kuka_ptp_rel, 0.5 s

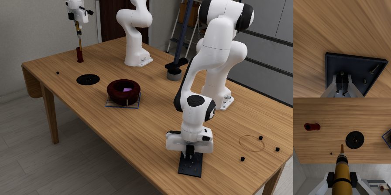R joints 30 -35 -37 145 -22 66 8, 444 -436 334, 1 -1 -100, 0 100 -1, 29. L joints -31 29 4 137 -13 11 29, 507 570 16, 4 4 -100, -69 73 0, 2. Camera 1236 1090 859, -57 -63 -53, -75 66 3

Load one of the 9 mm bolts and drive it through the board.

R: PTP_REL {A1 7.24, A2 5.74, A3 7.84, A4 -4.06, A5 6.97, A6 0.01, A7 9.88}
R: GRIP(0.0)
L: GRIP(0.3)
